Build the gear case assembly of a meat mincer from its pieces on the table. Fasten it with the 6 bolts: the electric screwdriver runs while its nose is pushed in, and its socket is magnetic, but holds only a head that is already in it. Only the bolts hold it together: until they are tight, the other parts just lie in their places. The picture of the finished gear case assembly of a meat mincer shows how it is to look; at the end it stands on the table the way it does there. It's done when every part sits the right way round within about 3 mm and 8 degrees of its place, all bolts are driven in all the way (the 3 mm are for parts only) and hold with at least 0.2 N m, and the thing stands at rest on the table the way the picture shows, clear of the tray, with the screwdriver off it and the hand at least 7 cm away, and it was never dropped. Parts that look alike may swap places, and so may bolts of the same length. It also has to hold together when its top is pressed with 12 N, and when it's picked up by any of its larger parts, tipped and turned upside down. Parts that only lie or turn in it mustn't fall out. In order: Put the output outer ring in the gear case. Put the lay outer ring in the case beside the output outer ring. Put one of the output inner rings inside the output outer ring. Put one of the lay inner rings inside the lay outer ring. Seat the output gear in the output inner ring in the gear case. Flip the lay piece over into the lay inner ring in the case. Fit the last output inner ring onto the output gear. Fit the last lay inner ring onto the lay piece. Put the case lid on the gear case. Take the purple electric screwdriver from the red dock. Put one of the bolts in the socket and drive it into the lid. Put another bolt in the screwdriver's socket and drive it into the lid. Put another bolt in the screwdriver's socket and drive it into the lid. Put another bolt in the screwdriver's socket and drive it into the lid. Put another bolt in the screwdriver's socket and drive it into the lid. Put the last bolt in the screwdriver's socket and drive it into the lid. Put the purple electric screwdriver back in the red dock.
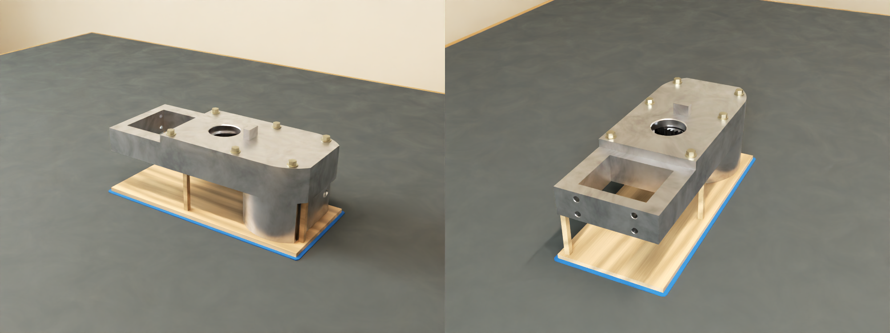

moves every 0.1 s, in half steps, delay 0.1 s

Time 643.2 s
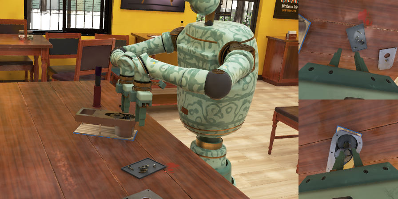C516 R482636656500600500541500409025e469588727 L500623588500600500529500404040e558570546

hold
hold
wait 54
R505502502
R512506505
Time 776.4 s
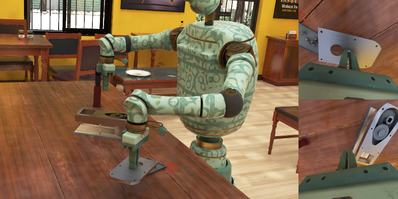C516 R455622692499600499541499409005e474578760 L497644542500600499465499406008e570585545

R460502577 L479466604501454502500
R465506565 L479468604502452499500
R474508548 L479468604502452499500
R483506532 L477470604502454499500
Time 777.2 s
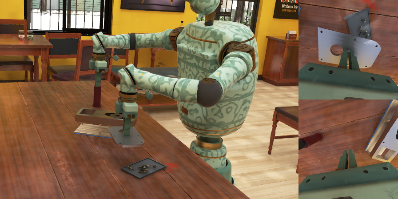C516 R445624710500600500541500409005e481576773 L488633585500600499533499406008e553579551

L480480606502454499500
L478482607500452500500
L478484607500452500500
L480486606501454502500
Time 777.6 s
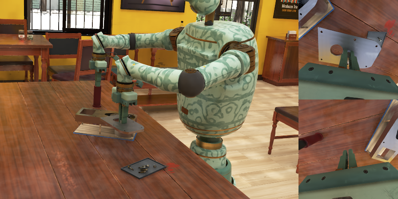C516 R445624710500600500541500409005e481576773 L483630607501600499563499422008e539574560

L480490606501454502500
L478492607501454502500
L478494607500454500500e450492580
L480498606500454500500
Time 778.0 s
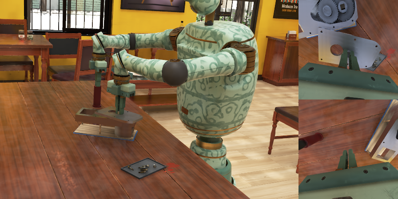C516 R445624710500600500541500409005e481576773 L478628630501600500586499448008e527570574

L482504601501456502500
L480508593501458502500
L484514575501466502500
L488518554501476502500
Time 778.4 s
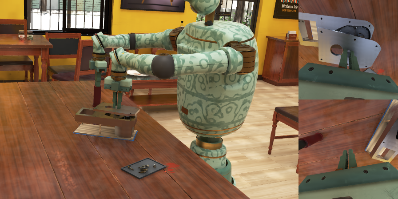C516 R445624710500600500541500409005e481576773 L474630651501600500597499478008e518569592

L494518531501486502500
L498514513
L499508503500498500500
hold
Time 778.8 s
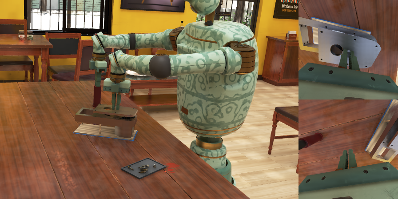C516 R445624710500600500541500409005e481576773 L473634657501600500599499487008e516571600

hold
L503496501
hold
hold
hold
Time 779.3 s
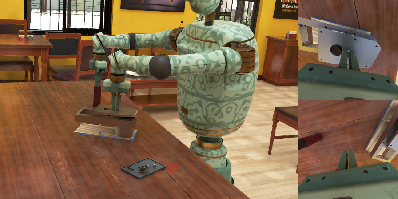C516 R445624710500600500541500409005e481576773 L473635657501600500599499487008e516571600

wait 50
L502498504498500501500
L502500508496500500500
L503502514492500502500e492478527
L502504517490500503500e491464534
Re499506498 L500502513490500503500
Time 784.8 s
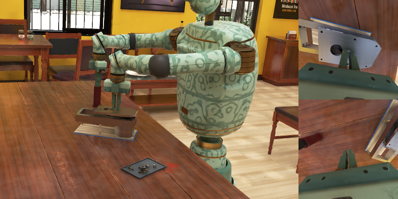C516 R445624710500600500541500409005e481576773 L473635658501600497599499487008e515569603

L501500506494500501500e496482522
L501502502
L501502502
L504506503
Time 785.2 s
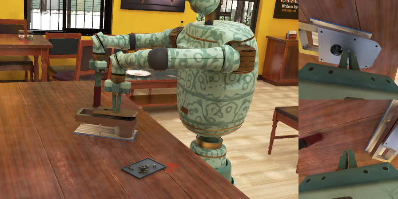C516 R445624710500600500541500409005e481576772 L473636660499600492599500487008e514565607

L502504499
hold
L503498496
L501498497
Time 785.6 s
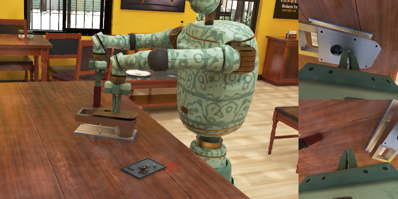C516 R445624710500600500541500409005e481576772 L473638660499600492599500487008e514566608

L500498496
hold
L501498497502500499500
L502498499504500500500
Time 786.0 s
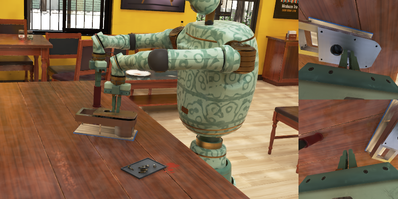C516 R445624710500600500541500409005e481576773 L473638659499600492599500487008e514566607

L502498499506500499500
L502500499506500499500
L503500501506500499500
L503500501506500499500
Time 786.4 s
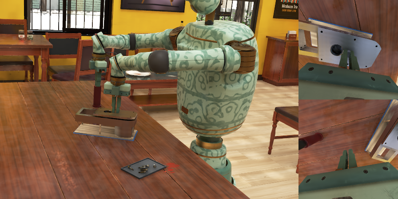C516 R445624710500600500541500409005e481576773 L473639659500600496599499487008e515568605

L503500501506500499500
L502500499
L502500499
hold
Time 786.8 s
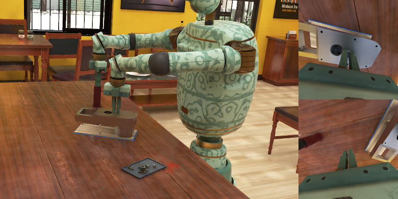C516 R445624710500600500541500409005e481576773 L473640659501600500599499487008e515569603

hold
hold
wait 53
L500496500
hold
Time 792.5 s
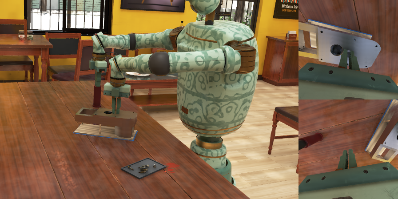C516 R445624710500600500541500409005e481576772 L473640659501600500599499487008e515569603

L503498501500500500522
L503498501
hold
hold
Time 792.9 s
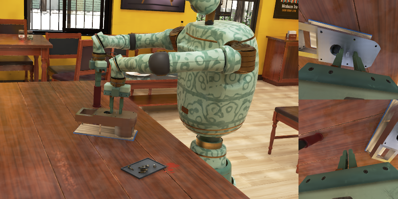C516 R445624710500600500541500409005e481576772 L473639659501600500599499487030e515569603

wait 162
R499492503500498500500 L500496500
R499482507500496500500 L502490499
R500464516500490500500 L502482499
R500446530500482500500 L503476501
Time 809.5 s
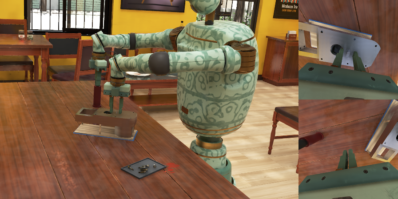C516 R444622711500600500542500409005e481575773 L473639659501600500599499487030e515568603

R497432545500478500540 L501476502
R497430561502476499540 L500480500
R494436574502474499540 L500486500
R495446583500472500527
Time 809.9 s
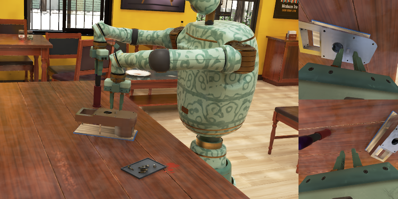C516 R444610719500600500555500416037e485569778 L473634659501600500599499487030e515565603

R494458590499472498500
R491472593502472499500
R492488591502474499500
R495502583500476500500
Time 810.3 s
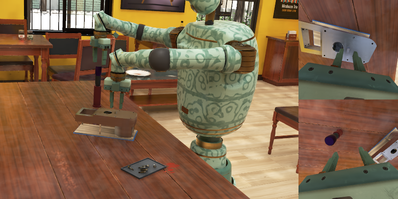C516 R442600738500600500571500430064e493564787 L473633659501600500599499487030e515565603

R497508565500482500500
R499512544503488501500
R500510521503494501500
R499504507
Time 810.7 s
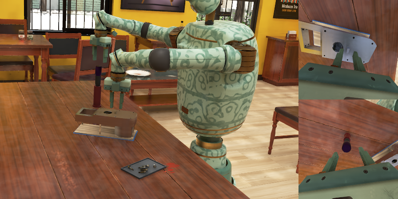C516 R441602752500600500580500440064e500561792 L473633659501600500599499487030e515565603

R501500502500498500500
hold
hold
hold
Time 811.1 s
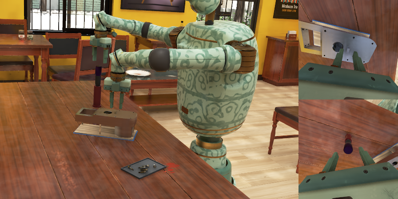C516 R441603753500600500581500441064e500561792 L473633659501600500599499487030e515565603

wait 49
R499502498500500500487
R498510496
R498522496
R495534496
